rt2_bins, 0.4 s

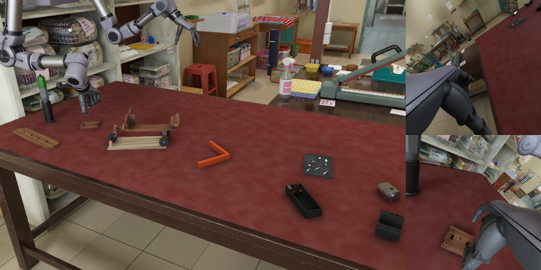R 215 -192 833, 0 0 -100, -17 99 0, 38, tips 15 11 115, 24 83 117, 5 44 74, -11 40 66, -27 38 60. L 541 308 1051, 0 0 -100, -100 0 0, 96, tips 15 12 123, 26 -105 124, 5 -106 125, -16 -106 122, -40 -102 103. Base. Camera 1031 -1482 1391, -20 88 -43, 98 22 -1

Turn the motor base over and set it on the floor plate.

0 129 128 103 128 128 128 151 128 128 128 128 128 128 128 128 128 128 128 128 128 128 128 128 128 128 128 128 128 0 128 128 128 128 128 128 128 128 128 128 128 128 128 128 128 128 128 128
